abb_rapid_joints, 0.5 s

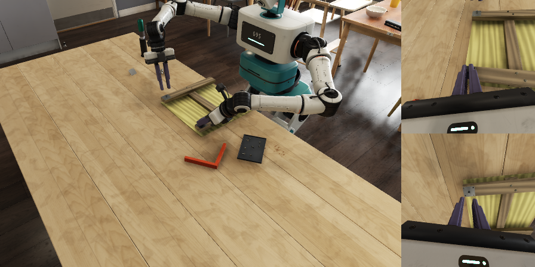R joints 107 39 -104 82 -66 74 -37, 551 -164 101, 7 30 -95, -97 24 1, 22. L joints 76 50 -78 91 -69 56 -44, 546 107 60, 17 -69 -70, -97 -25 1, 6. Torso joints 221. Base. Camera 1138 889 839, -46 -61 -65, -80 60 -1
T_ROB_R: MoveAbsJ [106.6,39.4,-104.5,82.0,-66.0,73.6,-37.1], vmax, fine, tool0;
T_ROB_R: g_MoveTo 21.7;
T_ROB_L: MoveAbsJ [75.6,49.6,-77.6,90.9,-68.7,55.9,-44.4], vmax, fine, tool0;
T_ROB_L: g_MoveTo 5.9;
Set_torso [220.9];
Set_base [0.0,0.0,0.0];

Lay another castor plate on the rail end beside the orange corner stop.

T_ROB_L: MoveAbsJ [75.6,49.5,-77.7,91.1,-69.0,55.8,-43.9], vmax, fine, tool0;
T_ROB_L: g_MoveTo 0.0;
Set_base [0.1,0.0,0.0];
